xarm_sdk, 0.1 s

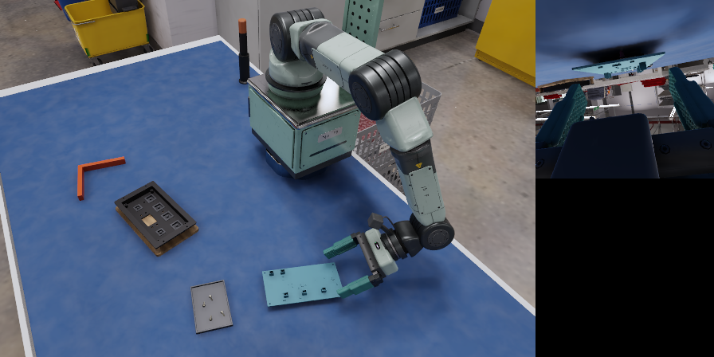R 171 411 806, 81 -30 -50, 34 94 0, 94. Camera 574 795 1602, -37 -62 -69, -86 51 0
arm.set_servo_cartesian([171.1, 410.7, 805.7, 179.9, 60.1, 159.8])
arm.set_gripper_position(850)

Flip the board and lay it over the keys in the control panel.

arm.set_servo_cartesian([188.4, 409.1, 821.9, 180.0, 46.4, 159.4])
arm.set_gripper_position(488)
